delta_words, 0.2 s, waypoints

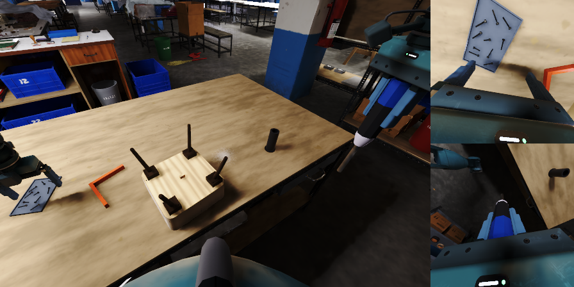R 312 186 285, 0 100 0, -17 0 99, 31. L -588 505 335, 0 100 0, 92 0 40, 110. Base. Head 0 42. Camera 575, 0 67 74, 100 0 0

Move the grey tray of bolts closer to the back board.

R right 1 up 1 close 31 L right 0 tipaway 0 B490519485 E499500
